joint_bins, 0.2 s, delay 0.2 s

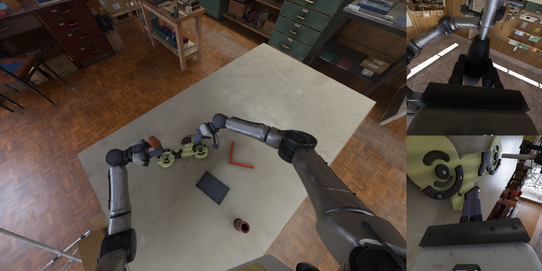R joints 55 30 -79 73 116 -49 6, 554 -71 63, -5 79 -62, -14 61 78, 0. L joints 18 11 -5 86 103 -85 103, 507 111 172, 0 -100 3, 100 0 -1, 35. Torso joints 368. Base. Head -16 62. Camera 222 -17 738, 45 -13 -88, -27 -96 0

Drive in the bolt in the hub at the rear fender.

127 132 125 140 110 143 92 1 128 128 128 127 128 128 127 0 129 128 128 128 128 128
